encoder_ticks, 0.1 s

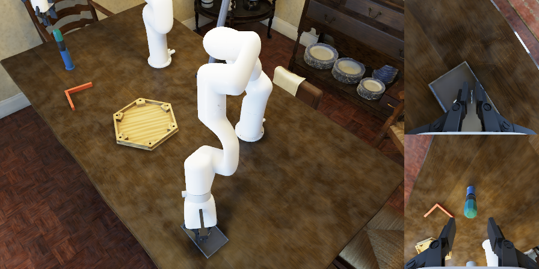R joints -7 -1 -27 108 0 72 18, 451 -603 285, 1 0 -100, -80 -60 0, 56. L joints 16 27 -39 133 -5 3 44, 545 563 51, 26 38 -89, 83 -56 0, 13. Camera 828 887 1084, -42 -48 -77, -75 66 0
1963,2039,1737,3280,2044,2869,2256,56,2235,2354,1605,3564,1996,2087,2551,13

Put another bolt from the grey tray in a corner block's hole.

1963,2039,1737,3280,2044,2869,2256,56,2236,2366,1606,3561,2002,2085,2561,10
